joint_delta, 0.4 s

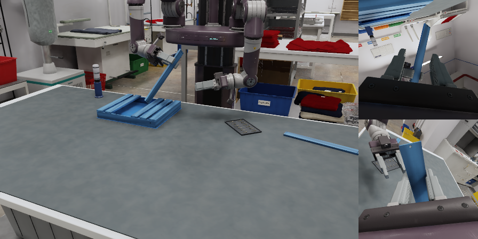R joints 7 51 25 105 -80 -78 137, 439 -20 261, 28 94 -21, 75 -8 65, 32. L joints 21 63 44 81 -82 -83 -32, 423 90 161, 45 -88 -14, 84 36 40, 50. Torso joints 812. Base. Camera 1628 515 532, -85 -36 -38, -39 92 0

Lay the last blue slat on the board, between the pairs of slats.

R490484535485667606264490 L518448567594749489328500 T503
